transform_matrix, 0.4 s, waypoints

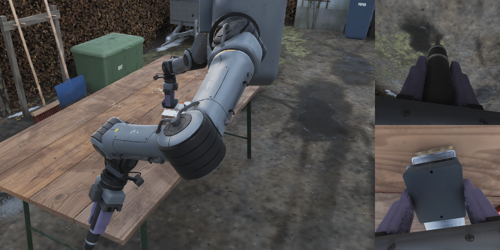R 245 -764 125, 1 0 -100, -27 -96 -1, 68. L 405 370 293, 37 21 -90, -50 86 0, 33. Base. Camera 178 1063 975, -2 -88 -48, -100 2 0
right matrix: 0.963 -0.270 0.007 0.245 -0.270 -0.963 0.003 -0.764 0.006 -0.005 -1.000 0.125; gripper: 0.068
left matrix: -0.781 -0.505 0.368 0.405 -0.457 0.863 0.214 0.370 -0.426 -0.001 -0.905 0.293; gripper: 0.033
base: 0.000 0.000 0.000

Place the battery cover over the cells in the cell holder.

right matrix: 0.963 -0.271 0.003 0.244 -0.271 -0.963 0.003 -0.762 0.002 -0.004 -1.000 0.123; gripper: 0.058
left matrix: -0.780 -0.505 0.370 0.406 -0.456 0.863 0.215 0.371 -0.428 -0.001 -0.904 0.294; gripper: 0.000
